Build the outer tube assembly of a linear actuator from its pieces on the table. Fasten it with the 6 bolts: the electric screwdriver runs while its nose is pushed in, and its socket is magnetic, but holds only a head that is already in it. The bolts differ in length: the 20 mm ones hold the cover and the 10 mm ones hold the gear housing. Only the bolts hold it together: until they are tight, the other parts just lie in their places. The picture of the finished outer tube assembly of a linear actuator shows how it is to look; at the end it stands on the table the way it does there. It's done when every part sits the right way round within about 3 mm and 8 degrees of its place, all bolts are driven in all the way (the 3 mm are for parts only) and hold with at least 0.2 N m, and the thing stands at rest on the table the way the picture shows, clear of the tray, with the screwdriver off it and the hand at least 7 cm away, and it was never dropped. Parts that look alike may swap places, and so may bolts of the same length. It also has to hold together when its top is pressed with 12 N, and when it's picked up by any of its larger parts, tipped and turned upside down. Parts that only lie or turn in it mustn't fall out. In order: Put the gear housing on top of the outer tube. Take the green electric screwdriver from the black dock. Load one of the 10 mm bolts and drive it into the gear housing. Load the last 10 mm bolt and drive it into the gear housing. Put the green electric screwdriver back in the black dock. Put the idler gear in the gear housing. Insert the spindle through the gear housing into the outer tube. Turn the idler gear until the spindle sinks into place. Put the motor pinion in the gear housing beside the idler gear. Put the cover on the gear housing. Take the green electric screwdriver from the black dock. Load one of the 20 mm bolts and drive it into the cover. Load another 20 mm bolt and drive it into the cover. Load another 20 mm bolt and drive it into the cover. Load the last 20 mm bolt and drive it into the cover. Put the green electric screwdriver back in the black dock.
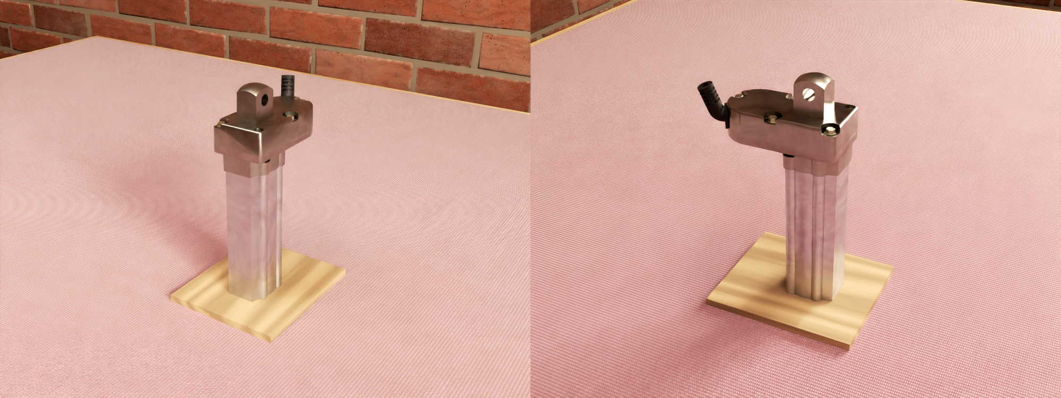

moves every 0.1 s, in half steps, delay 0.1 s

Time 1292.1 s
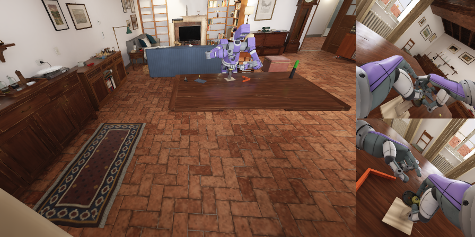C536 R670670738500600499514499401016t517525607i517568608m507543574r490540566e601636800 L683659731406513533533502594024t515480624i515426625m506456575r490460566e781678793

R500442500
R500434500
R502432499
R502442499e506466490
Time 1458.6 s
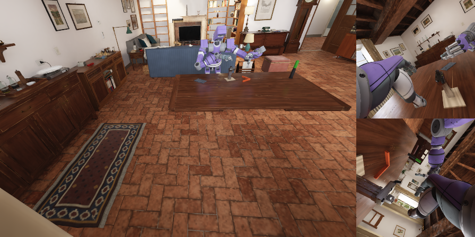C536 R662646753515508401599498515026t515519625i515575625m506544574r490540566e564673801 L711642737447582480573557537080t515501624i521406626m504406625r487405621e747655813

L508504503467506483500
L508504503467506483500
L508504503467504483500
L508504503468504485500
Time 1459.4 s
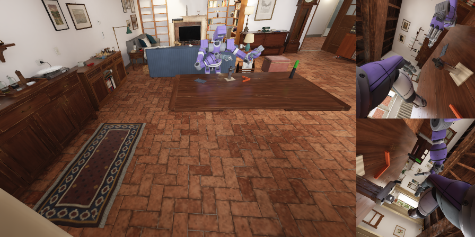C536 R662646753515508401599498515026t515519625i515575625m506544574r490540566e564673801 L715644736464575444589546505080t515501624i521406626m504406625r487405621e747661818

L508506503467504483500
L508506503467506483500
L508506503468506485500
L508506503467506483500
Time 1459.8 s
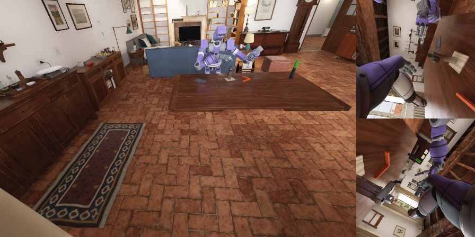C536 R662646753515508401599498515026t515519625i515575625m506544574r490540566e564673801 L717644736471563428594534492080t515501624i521406626m504406625r487405621e745665821

L509508500467504483500
L509506500467504483500
L510506502468506485500
L510506502470506484500
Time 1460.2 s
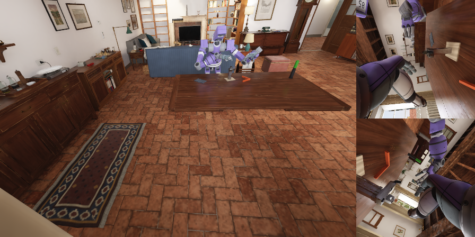C536 R662646753515508401599498515026t515519625i515575625m506544574r490540566e564673801 L719645736475549417596520483080t515501624i521406626m504406625r487405621e743670824

L509508500469504482500
L509508500467504483500
L509508500468504485500
L510508502468504485500
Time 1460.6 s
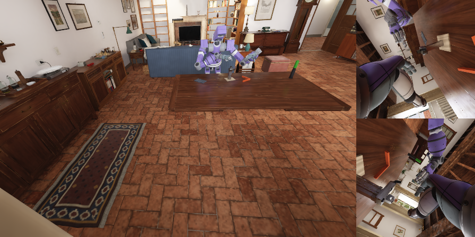C536 R662646753515508401599498515026t515519625i515575625m506544574r490540566e564673801 L722646736477529407597501476080t515501624i521406626m504406625r487405621e740674826

L507506501473504486500
L506504499481504489500
L504504498490502494500
L502502499
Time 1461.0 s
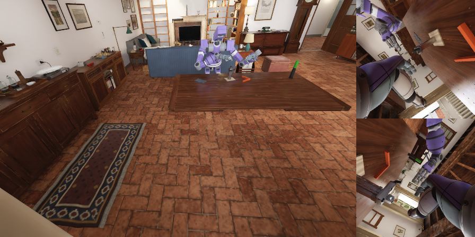C536 R662646753515508401599498515026t515519625i515575625m506544574r490540566e564673801 L723647736476516404596488474080t515501624i521406626m504406625r487405621e737678827

hold
hold
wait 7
B500502500
B499505500
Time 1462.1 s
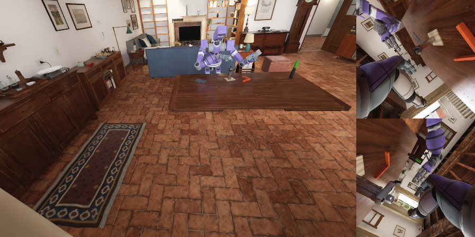C536 R662646753515508401599498515026t515519625i515575625m506544574r490540566e564673801 L723647736476514404596487474080t515501624i521406626m504406625r487405621e737678827

B499508500
B499510500
B499512500
L500500500 B498515500
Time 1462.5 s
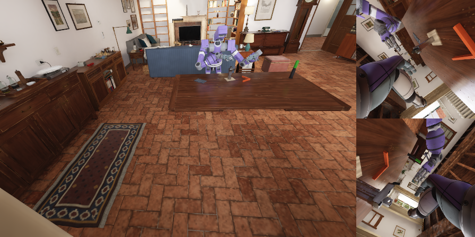C536 R665646753515508401599498515026t515519625i515575625m506544574r490540566e567673801 L727647736476514404596487474080t515501624i521406626m504406625r487405621e740678827

B498517500
B498520500
B498522500
B498524500
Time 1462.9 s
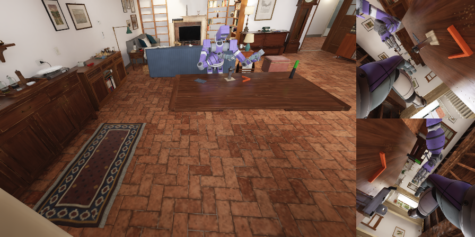C536 R673646753515507401599498515026t515519625i515575625m506544574r490540566e574673801 L734647736476514404596487474080t515501624i521406626m504406625r487405621e747678828

B497525500
B497528500
B497530500
B497531500
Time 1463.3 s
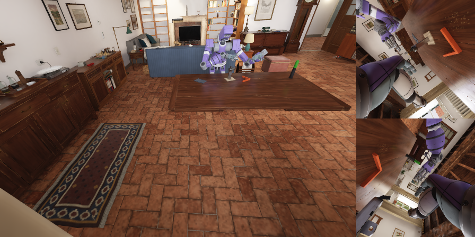C536 R684646754515507401599498515026t515519625i515575625m506544574r490540566e585673801 L746647737476514404596487474080t515501624i521406626m504406625r487405621e758678828

B496532500
B496534500
B496536500
B496537501
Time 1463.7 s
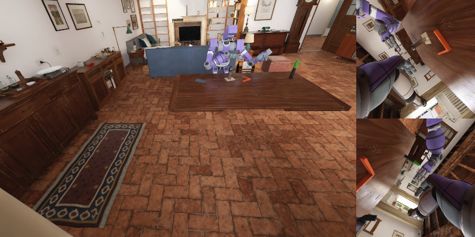C536 R699646754515507401599498515026t515519625i515575625m506544574r490540566e599673801 L760647737476514404596487474080t515501624i521406626m504406625r487405621e772678828

B496538501
B496538500
B496539500
B496540500
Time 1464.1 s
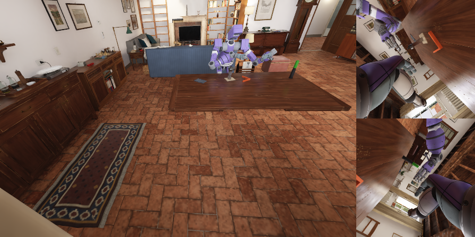C536 R715646754515507401599498515026t515519625i515575625m506544574r490540566e616673802 L777647737476514404596487474080t515501624i521406626m504406625r487405621e788678829

B496540500
B495541500
B495541500
B496541500
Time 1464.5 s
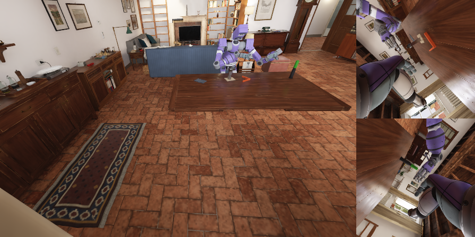C536 R733646755515508401599498515026t515519625i515575625m506544574r490540566e633673802 L794647738476514404596487474080t515501624i521406626m504406625r487405621e806678829

B496541500
B496541500
B496539500
B496539500
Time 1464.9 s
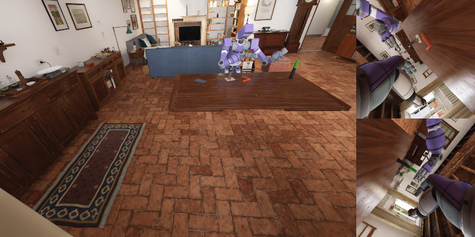C536 R750646755515508401599498515026t515519625i515575625m506544574r490540566e651673803 L812647738476514404596487474080t515501624i521406626m504406625r487405621e823678829

B495539500
B496537500
B496536500
B496535500
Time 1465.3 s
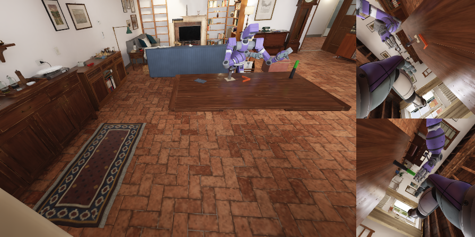C536 R767646756515507401599498515026t515519625i515575625m506544574r490540566e667673803 L828647739476514404596487474080t515501624i521406626m504406625r487405621e840678830

B496534500
B497532500
B497531500
B497529500
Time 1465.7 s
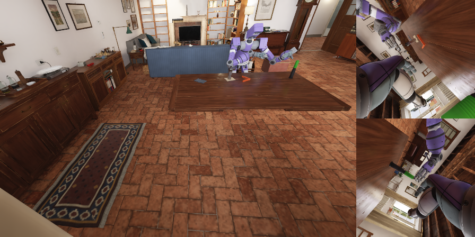C536 R781646756515507401599498515026t515519625i515575625m506544574r490540566e682673803 L843647739476514404596487474080t515501624i521406626m504406625r487405621e854678830

B497527501
B497525501
B497523500
B498521500
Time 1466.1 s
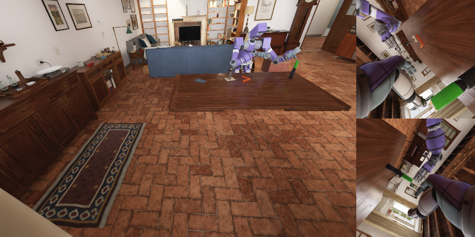C536 R792646756515508401599498515026t515519625i515575625m506544574r490540566e694673804 L854647739476514404596487475080t515501624i521406626m504406625r487405621e866678831

B498518500
B498516500
B499513500
B499511500
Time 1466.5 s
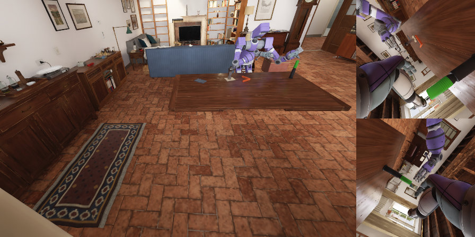C536 R800646757515507401599498515026t515519625i515575625m506544574r490540566e702673804 L862647740476514404596487474080t515501624i521406626m504406625r487405621e874678831

B499509500
B499506500
B500503500
hold
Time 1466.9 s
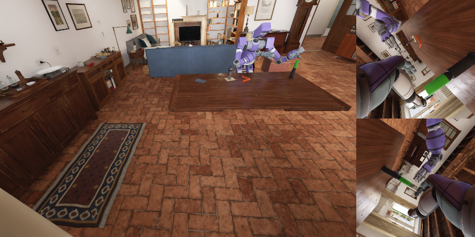C536 R804646757515507401599498515026t515519625i515575625m506544574r490540566e706673804 L865647740476514404596487475080t515501624i521406626m504406625r487405621e878678831

hold
hold
hold
hold
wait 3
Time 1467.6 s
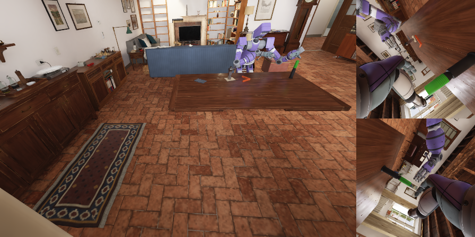C536 R803646757515508401599498515026t515519625i515575625m506544574r490540566e706673804 L865647740476514404596487475080t515501624i521406626m504406625r487405621e879678831

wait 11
L502512499
L504530498
L505550491
L505566484
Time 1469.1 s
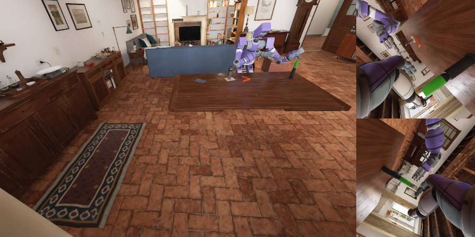C536 R803646757515508401599498515026t515519625i515575625m506544574r490540566e706673804 L866651739476514404596487474080t515501624i521406626m504406625r487405621e878679832

L500560478
L497544475
L496522482500500500500
hold
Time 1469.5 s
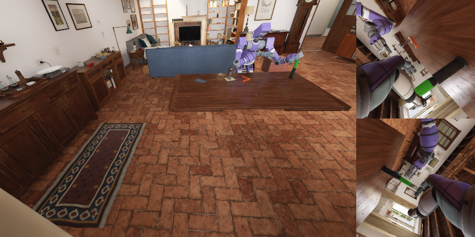C536 R803646757515508401599498515026t515519625i515575625m506544574r490540566e706673804 L866662735476514404596487474080t515501624i521406626m504406625r487405621e874682832

L499500498
hold
hold
hold
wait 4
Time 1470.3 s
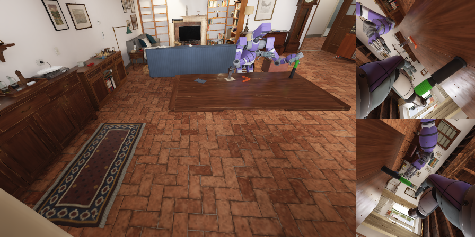C536 R803646757515507401599498515026t515519625i515575625m506544574r490540566e706673804 L866662734476514404596487474080t515501624i521406626m504406625r487405621e874682831

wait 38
L498500496
L495502480
L489504461
L482506436
L478508419
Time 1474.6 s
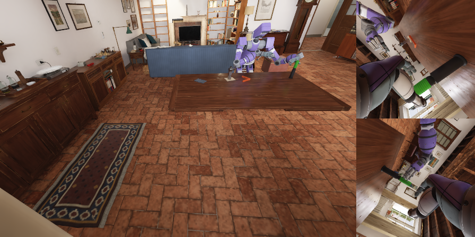C536 R803646757515507401599498515026t515519625i515575625m506544574r490540566e706673804 L864663730476514404596487474080t515501624i521406626m504406625r487405621e874681828

L478508419
L482510431
L486508449
L489506461
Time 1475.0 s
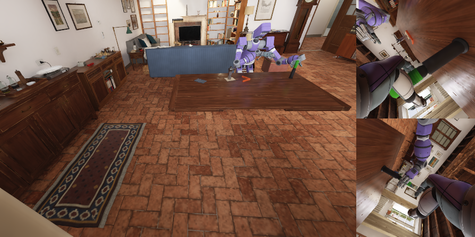C536 R803646757515508401599498515026t515519625i515575625m506544574r490540566e706673804 L860664714476514404596487474080t515501624i521406626m504406625r487405621e871677815

L491504469
L491506473
L495504485
hold
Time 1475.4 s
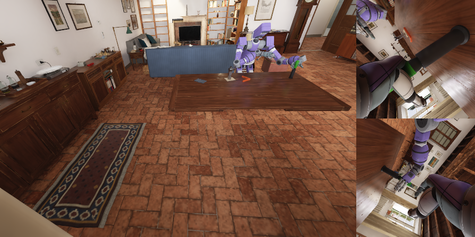C536 R803646757515508401599498515026t515519625i515575625m506544574r490540566e706673804 L858666706476514404596487474080t515501624i521406626m504406625r487405621e868674810

hold
hold
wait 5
Lt500502501i499497500m500511499r500506500
Lt500506500i497493499m500536484r500528494
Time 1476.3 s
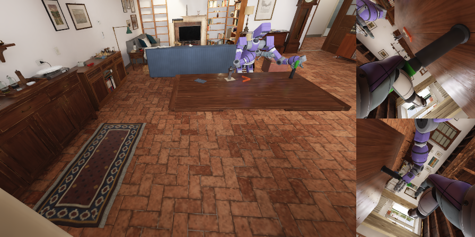C536 R803646757515507401599498515026t515519625i515575625m506544574r490540566e706673804 L858666706476514404596487474080t515501624i521406626m504406625r487405621e868674809

Lt500509499i495491498m501545465r502550472
L500502496499500498500t501509498i496492498m502536454r502545453
Lt500506499m502516466r503525454
Lr501507476
